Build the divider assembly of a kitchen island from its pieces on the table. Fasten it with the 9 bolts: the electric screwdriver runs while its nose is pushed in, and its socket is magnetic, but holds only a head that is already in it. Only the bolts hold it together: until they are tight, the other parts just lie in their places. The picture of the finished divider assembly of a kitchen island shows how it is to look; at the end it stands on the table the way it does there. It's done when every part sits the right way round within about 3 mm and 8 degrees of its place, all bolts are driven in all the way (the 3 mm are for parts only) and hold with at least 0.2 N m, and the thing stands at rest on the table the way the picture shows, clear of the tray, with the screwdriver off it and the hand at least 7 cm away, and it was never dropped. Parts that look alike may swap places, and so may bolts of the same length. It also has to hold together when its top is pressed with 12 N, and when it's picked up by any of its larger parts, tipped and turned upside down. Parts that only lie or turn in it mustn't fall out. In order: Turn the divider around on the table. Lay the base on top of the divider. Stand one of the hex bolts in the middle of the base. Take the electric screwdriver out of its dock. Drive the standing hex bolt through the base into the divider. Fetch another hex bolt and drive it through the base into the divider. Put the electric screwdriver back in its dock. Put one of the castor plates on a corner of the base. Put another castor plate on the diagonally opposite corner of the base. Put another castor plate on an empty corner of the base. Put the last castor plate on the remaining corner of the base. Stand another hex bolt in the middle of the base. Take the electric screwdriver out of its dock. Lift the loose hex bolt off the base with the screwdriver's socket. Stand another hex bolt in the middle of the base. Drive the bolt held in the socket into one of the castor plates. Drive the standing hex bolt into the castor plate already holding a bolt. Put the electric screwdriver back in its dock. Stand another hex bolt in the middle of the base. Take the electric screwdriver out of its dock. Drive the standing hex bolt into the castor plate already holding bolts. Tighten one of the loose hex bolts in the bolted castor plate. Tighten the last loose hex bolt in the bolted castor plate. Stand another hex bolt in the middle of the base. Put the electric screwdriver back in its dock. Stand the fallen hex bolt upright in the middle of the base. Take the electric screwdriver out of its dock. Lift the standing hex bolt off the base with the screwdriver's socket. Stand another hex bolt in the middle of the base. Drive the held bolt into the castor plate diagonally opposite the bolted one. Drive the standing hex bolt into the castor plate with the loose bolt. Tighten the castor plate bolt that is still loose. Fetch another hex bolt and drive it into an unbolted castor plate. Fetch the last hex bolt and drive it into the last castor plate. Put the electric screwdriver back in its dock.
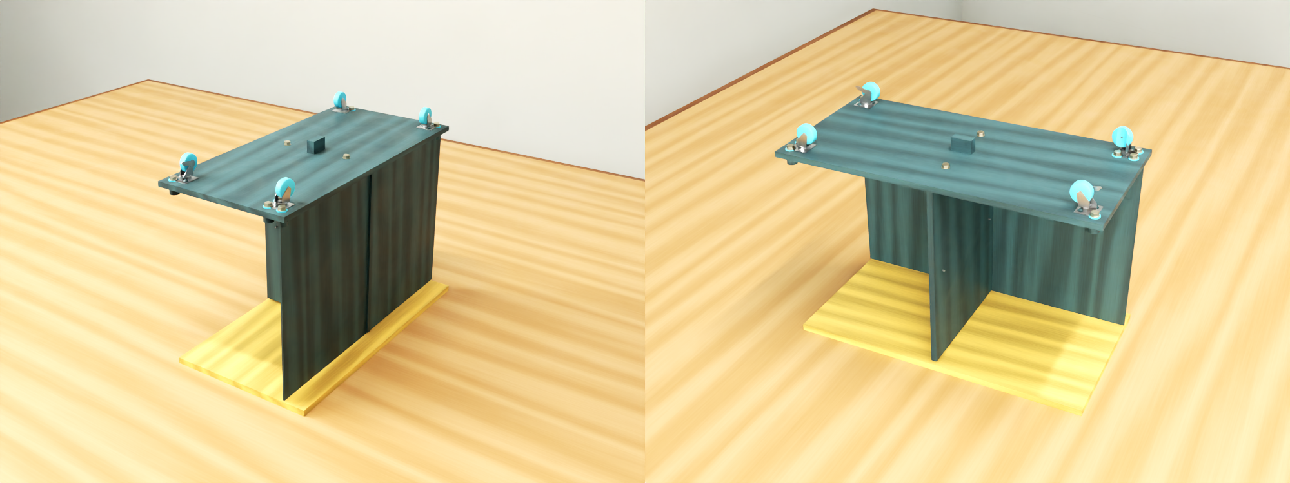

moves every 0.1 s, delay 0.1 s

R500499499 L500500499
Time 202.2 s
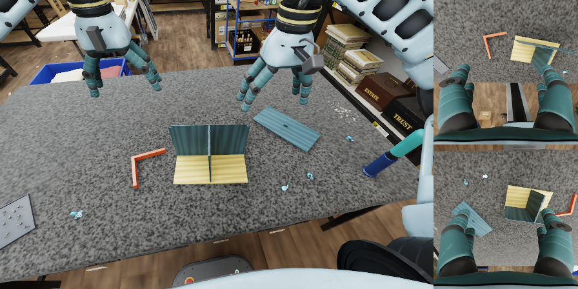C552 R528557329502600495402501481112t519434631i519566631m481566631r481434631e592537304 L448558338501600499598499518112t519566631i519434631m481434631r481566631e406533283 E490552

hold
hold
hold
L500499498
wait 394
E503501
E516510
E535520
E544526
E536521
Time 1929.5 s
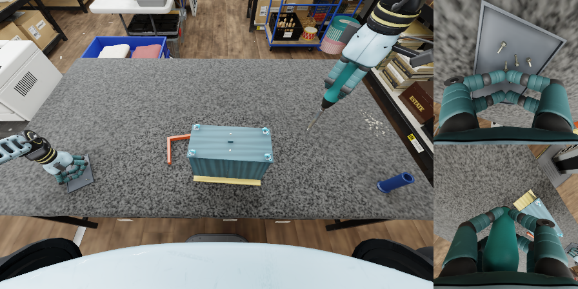C558 R569568333505600500430503429006t522489628i519511629m481504626r481492627e615538275 L358671319517598494565493576000t519507610i519493610m481493609r481507610e384568271 E500558

Li500503498m500503498r500496498
Lt500498499i500503498r500497498
hold
hold
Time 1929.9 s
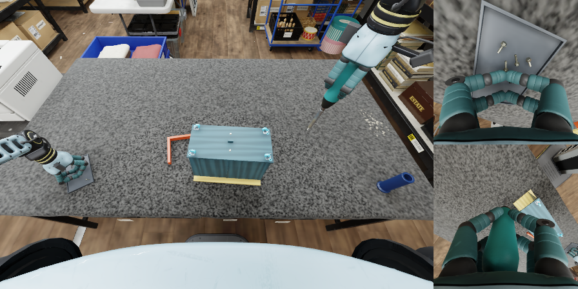C558 R569568333505600500430503429006t522489628i519511629m481504626r481492627e615538275 L358671319517598494565493576000t519506609i519494609m481493609r481506609e384568271 E500558

hold
hold
hold
hold
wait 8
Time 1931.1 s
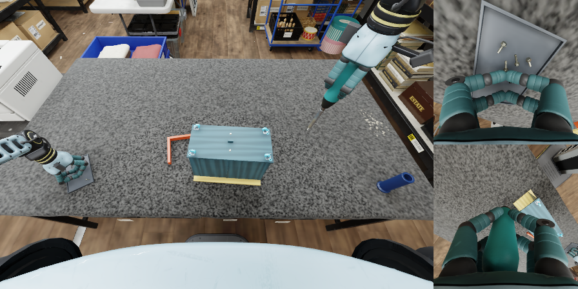C558 R569568333505600500430503429006t522489628i519511629m481504626r481492627e615538275 L358671319517598494565493576000t519506609i519494609m481493609r481506609e384568271 E500558

hold
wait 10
Lr500497498
Lt500496497i500506496m500506496r500495496
Lr500494495
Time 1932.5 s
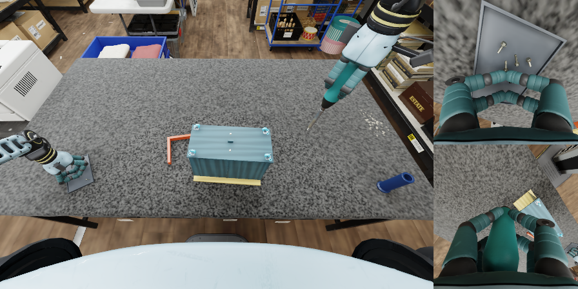C558 R569568333505600500430503429006t522489628i519511629m481504626r481492627e615538275 L358671319517598494565493576000t519506609i519494609m481493609r481506609e384568271 E500558

L501498499i500507495m500507495
L501497499m500506496
L501495499r500494496
L501493499
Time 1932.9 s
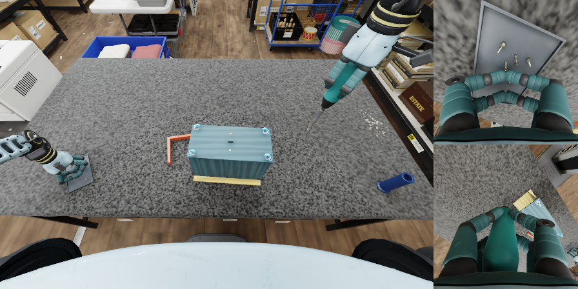C558 R569568333505600500430503429006t522489628i519511629m481504626r481492627e615538275 L358670320517598494565493576000t519506609i519494609m481494609r481506609e383568271 E500558

L503490498
L505487496
L508486491
L512486487
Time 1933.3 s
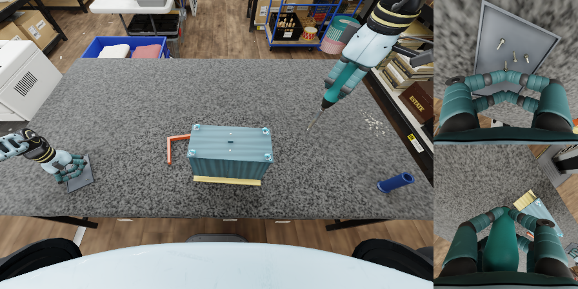C558 R569568333505600500430503429006t522489628i519511629m481504626r481492627e615538275 L358668319517598494565493576000t519506609i519494609m481494609r481506609e382566269 E500558

L512489487
hold
hold
L502498498500500499500
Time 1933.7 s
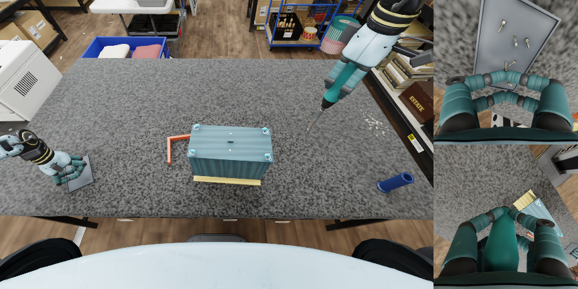C558 R569568333505600500430503429006t522489628i519511629m481504626r481492627e615538275 L361665316517598494565493576000t519506609i519494609m481494609r481506609e378560264 E500558

hold
hold
hold
hold
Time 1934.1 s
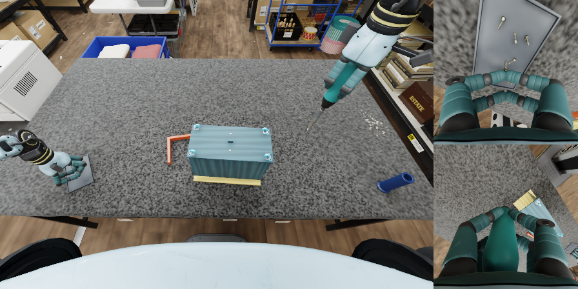C558 R569568333505600500430503429006t522489628i519511629m481504626r481492627e615538275 L362664316518598494565493576000t519506609i519494609m481494609r481506609e377560263 E500558

hold
hold
hold
hold
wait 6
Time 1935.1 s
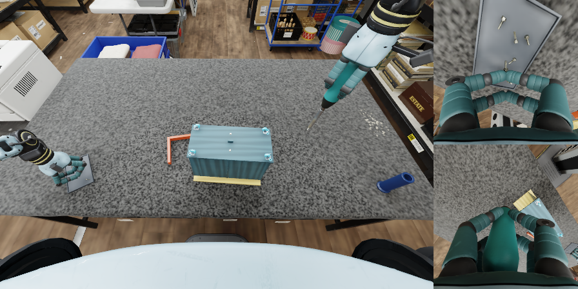C558 R569568333505600500430503429006t522489628i519511629m481504626r481492627e615538275 L362664316518598494565493576000t519506609i519494609m481494609r481506609e377560263 E500558

hold
hold
hold
hold
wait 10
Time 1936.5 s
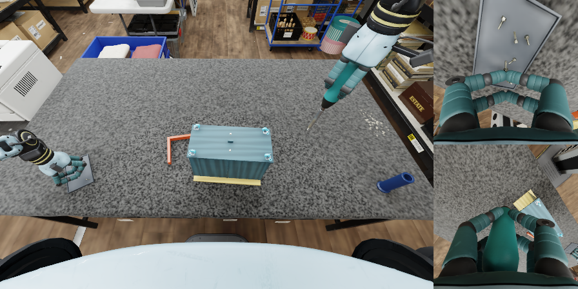C558 R569568333505600500430503429006t522489628i519511629m481504626r481492627e615538275 L362664316518598494565493576000t519506609i519494609m481494609r481506609e377560263 E500558

Lt500496498
hold
hold
hold
hold
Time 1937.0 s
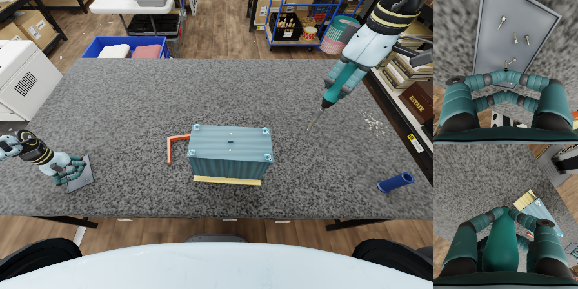C558 R569568333505600500430503429006t522489628i519511629m481504626r481492627e615538275 L362664316518598494565493576000t519506610i519494609m481494609r481506609e377560263 E500558

hold
hold
Lt500495497
hold
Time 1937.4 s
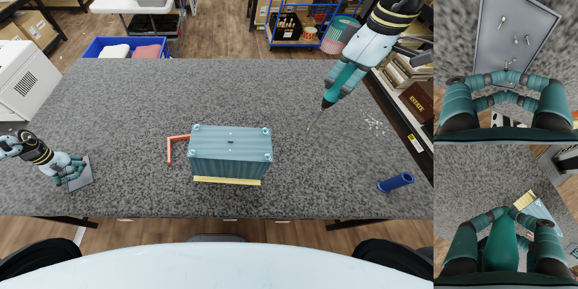C558 R569568333505600500430503429006t522489628i519511629m481504626r481492627e615538275 L362664316518598494565493576000t519506610i519494609m481494609r481506609e377560263 E500558

hold
hold
hold
hold
Lt500495496
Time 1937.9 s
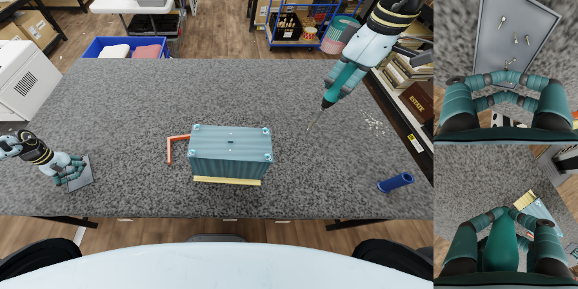C558 R569568333505600500430503429006t522489628i519511629m481504626r481492627e615538275 L362664316518598494565493576000t519506610i519494609m481494609r481506609e377560263 E500558

hold
hold
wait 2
L501495499
L503487499
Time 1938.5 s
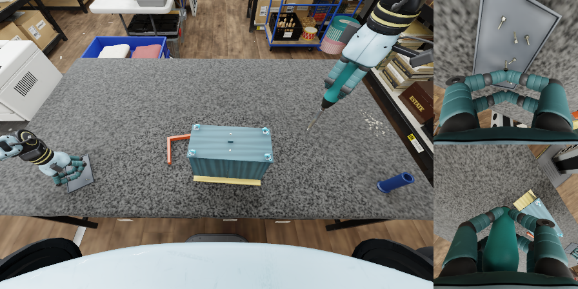C558 R569568333505600500430503429006t522489628i519511629m481504626r481492627e615538275 L362664316518598494565493576000t519506610i519494609m481494609r481506609e377560263 E500558

L507474499
L512461499i500506496
L516450499
L518442499
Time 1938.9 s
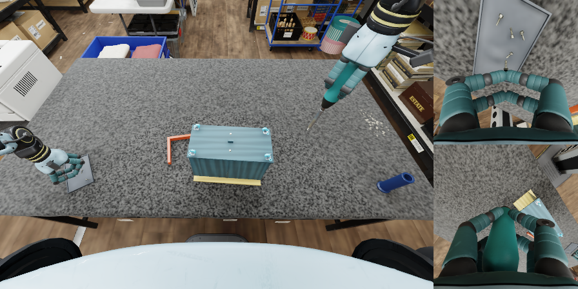C558 R569568333505600500430503429006t522489628i519511629m481504626r481492627e615538275 L363658316518598495565493576000t519506610i519494609m481494609r481506609e375557259 E500558

L520437500
L521435501i500507495
L522436502
L525440502
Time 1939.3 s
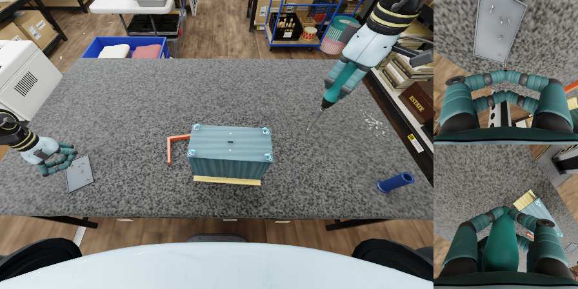C558 R569568334505600500430503429006t522489628i519511629m481504626r481492627e615538275 L369639316517598495565492576000t519505609i519493610m481494609r481506609e372552249 E500558

L528445501
L533452501
L539459501498498498500t500496497
L544466502497496497500
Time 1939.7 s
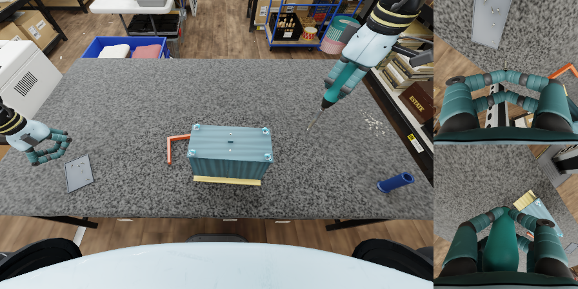C558 R569568334505600500430503429006t522489628i519511629m481504626r481492627e615538275 L377621317517598495565492576000t519505609i519494610m481494609r481506609e372550244 E500558

L549473504496494496500
L555481505495492496500
L559488505495492495500
L562495505495491495500
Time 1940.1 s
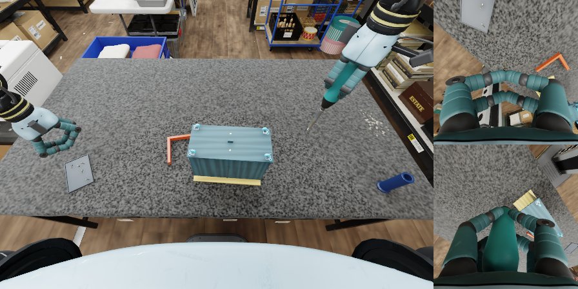C558 R569568334505600500430503429006t522489628i519511629m481504626r481492627e615538275 L392612319520598493560493580000t519505609i519494610m481494609r481506609e372549246 E500558

L565499504496491494500e505496525
Re499502502 L567501504496491494500i500507494
L568502504496491494500e508494530
Re499503502 L569503503496492495500
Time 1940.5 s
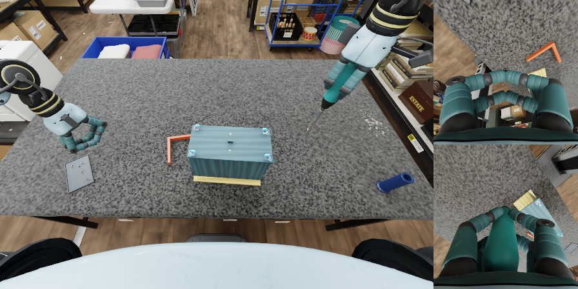C558 R569569333505600500430503429006t522489628i519511629m481504626r481492627e615539275 L412611321526596491552494585000t519505609i519494610m481494609r481506609e373549253 E500558

L570502503497492494500e512493534
Re498503502 L571503503497491494500
L570501503497491494500e517493537
Re498504502 L570502503497491494500
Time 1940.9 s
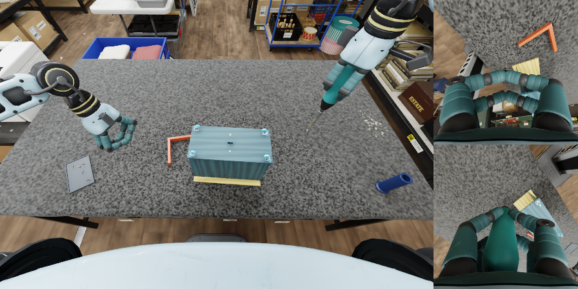C558 R569570333505600500430503429006t522489628i519511629m481504626r481492627e615539275 L434613322531594489544496590000t519505609i519494610m481494609r481506609e376549263 E500558

L569501504497491494500e522492539
Re498504502 L569503504497491494500
L568503505498491494500e528494539
Re498504502 L569505505498491493500
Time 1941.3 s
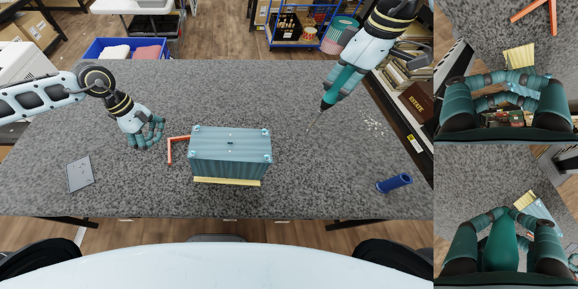C558 R569570333505600500430503429006t522489628i519511629m481504626r481492627e615539275 L456614324537592489534497594000t519505609i519494610m481494609r481506609e382548276 E500558

L569503505498491493500e534497537
L570503504498491493500
L570501504498491493500
L570501503499491493500
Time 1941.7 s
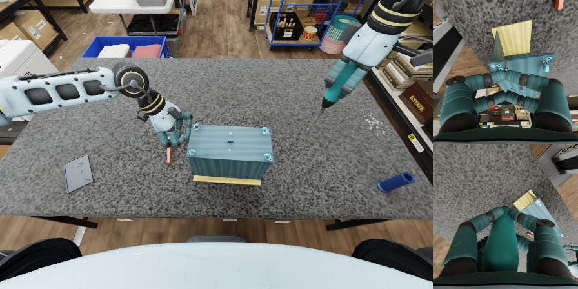C558 R569567333505600500430503429006t522489628i519511629m481504626r481492627e615538275 L478613326544589491525498597000t519505609i519494610m481494609r481506609e392545287 E500558

L569502504499491493500
L569502505499491493500
L565501505499491494500
L559501504499492494500
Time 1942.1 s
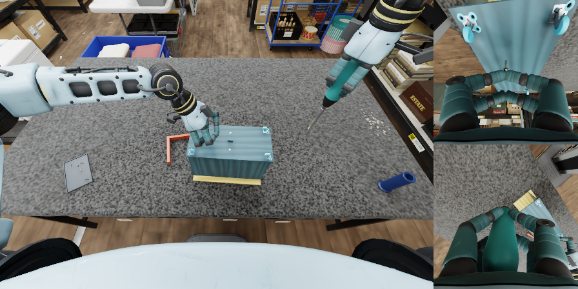C558 R569567333505600500430503429006t522489628i519511629m481504626r481492627e614538275 L501613328550586493516499599000t519505609i519494609m481494609r481506609e406546297 E500558

L550501502499493495500
L538500501500495495500
L526499501
L514499500
